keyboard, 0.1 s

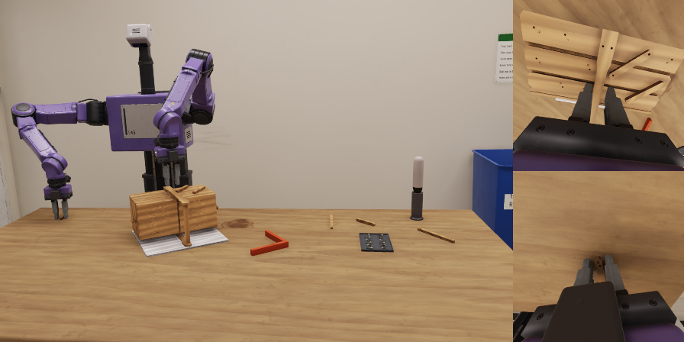R -804 550 1804, 0 100 0, -99 0 -15, 24. L -306 374 1582, 0 100 0, 90 0 43, 24. Base. Camera 1324, -1 21 98, 100 4 0

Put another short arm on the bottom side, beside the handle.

R> x24
